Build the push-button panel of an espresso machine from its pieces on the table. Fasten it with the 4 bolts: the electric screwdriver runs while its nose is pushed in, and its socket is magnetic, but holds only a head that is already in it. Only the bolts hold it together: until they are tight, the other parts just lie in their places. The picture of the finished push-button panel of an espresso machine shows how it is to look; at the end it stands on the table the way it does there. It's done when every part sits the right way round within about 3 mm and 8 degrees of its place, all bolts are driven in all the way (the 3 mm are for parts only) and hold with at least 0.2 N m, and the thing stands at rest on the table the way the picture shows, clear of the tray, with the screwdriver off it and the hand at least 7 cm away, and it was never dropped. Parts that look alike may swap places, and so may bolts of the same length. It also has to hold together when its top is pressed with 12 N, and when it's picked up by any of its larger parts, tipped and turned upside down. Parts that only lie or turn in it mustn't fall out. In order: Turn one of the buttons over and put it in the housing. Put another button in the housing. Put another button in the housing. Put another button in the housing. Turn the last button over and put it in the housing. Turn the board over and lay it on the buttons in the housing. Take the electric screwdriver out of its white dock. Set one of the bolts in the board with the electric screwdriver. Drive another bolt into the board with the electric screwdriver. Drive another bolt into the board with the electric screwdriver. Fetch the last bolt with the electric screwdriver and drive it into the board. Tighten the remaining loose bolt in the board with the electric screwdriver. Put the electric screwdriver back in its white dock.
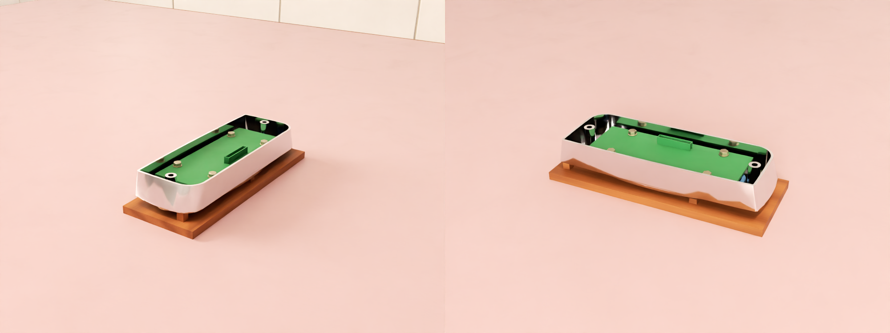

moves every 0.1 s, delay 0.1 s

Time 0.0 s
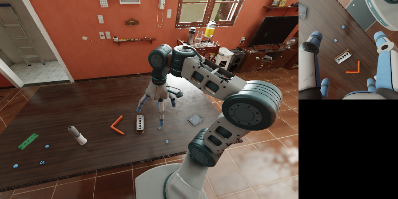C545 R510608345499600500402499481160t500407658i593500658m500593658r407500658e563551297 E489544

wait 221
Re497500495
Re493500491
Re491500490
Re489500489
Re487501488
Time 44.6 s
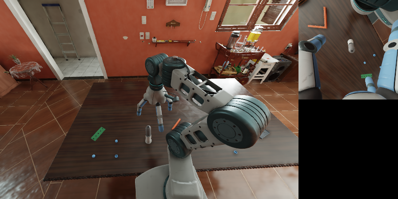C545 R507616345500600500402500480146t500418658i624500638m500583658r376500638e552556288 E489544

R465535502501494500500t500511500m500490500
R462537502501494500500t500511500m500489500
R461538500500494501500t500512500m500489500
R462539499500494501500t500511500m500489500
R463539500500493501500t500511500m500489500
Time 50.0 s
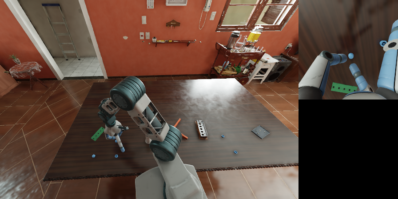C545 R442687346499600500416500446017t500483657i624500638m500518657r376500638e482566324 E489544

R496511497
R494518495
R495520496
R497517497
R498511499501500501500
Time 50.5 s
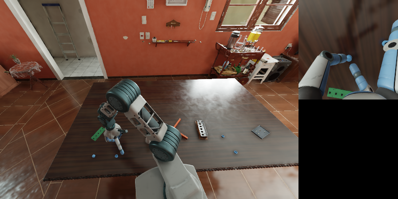C545 R440694345500600500416500446017t500483657i624500638m500518657r376500638e478570325 E489544

R499506499
R500503500
R500501500
hold
R500500500t500505500m500496500
Rm500495500
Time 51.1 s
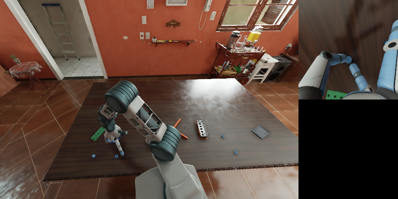C545 R439697345499600501416500446017t500483657i624500638m500518657r376500638e475572326 E489544

Rt500505500
Rt500505500m500495500
Rt500505500m500495500
Rt500505500m500495500
Rt500505500m500495500
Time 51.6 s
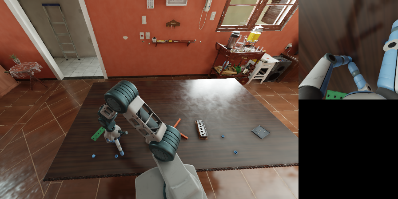C545 R439697345499600501416500446003t500490658i624500638m500512658r376500638e475572326 E489544

Rt500502499m500498499
Rt500505497i499500501m500493496r501500501
Rt500508495i496500504m500488493r504500504
Rt500509496i493500506m500486493r507500506
Ri493500506r507500506
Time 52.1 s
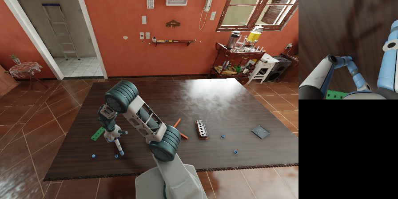C545 R439697345499600501416500446000t500493657i622500640m500509657r378500640e475572326 E489544

Ri493500506r507500506
Rt500509495i493500505r507500505
Ri493500505r507500505
Ri494500504r506500504
Ri493500505r507500505
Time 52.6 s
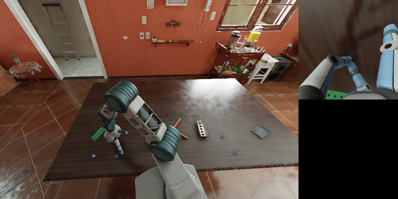C545 R439697345499600501416500446000t500493658i611500649m500509658r389500649e475571326 E489544

Ri494500504r507500504
Rr505500503
Ri500500499r501500500
R501495501i501500499r502500501
R503485503i499500500r503500501
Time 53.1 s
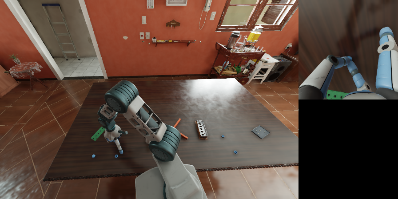C545 R439696345499600501416500446000t500493658i605500652m500509658r395500653e476571326 E489544

R510474510i495500503r504500502
R520469519500501500500r504500502
R529474528500502500500i495500502r504500502
R534483534499502500500i498500501r504500502
R537492537499503499500i498500501
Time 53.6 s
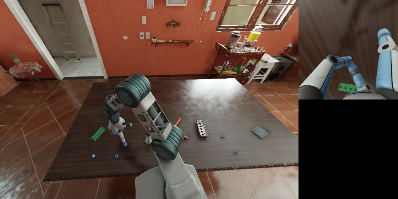C545 R451683356499600501415499447000t500494658i600500655m500509658r401500655e490564328 E489544

R537498539i497500501
R537501539500502500500
R537501539501503500500
R538501539501503500500
R539501539500503500500
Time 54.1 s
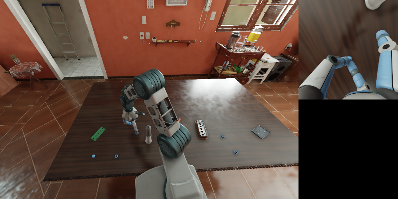C545 R468683374499600501413500451000t500494658i597500656m500509658r402500656e500565336 E489544

R539501538
R539500537501503500500
R541499533501503500500
R545499528500503500500
R549499522500503500500
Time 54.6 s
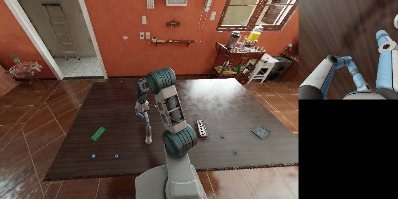C545 R490683393499600501411500455000t500494658i597500656m500509658r402500656e513568346 E489544

R550499515
R552499508501503499500
R554499503
R555499499500503500500
R555500494500503500500
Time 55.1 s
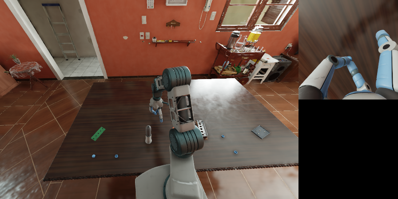C545 R517683399500600502409500459000t500494658i597500656m500509658r402500656e528567349 E489544

R554500491500503500500
R552499490
R551499489500502500500
R551499487500503499500
R549502487499503499500
